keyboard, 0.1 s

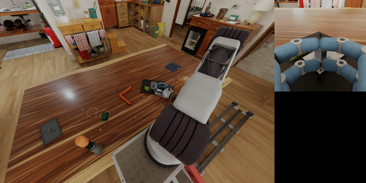R 163 561 535, -61 11 78, 79 -1 62, 0, tips 18 -7 129, 18 6 129, -18 9 131, -18 -8 131. Base. Head -34 50. Camera 1373, 0 77 64, 100 0 0

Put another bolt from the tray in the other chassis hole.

> d1 f1
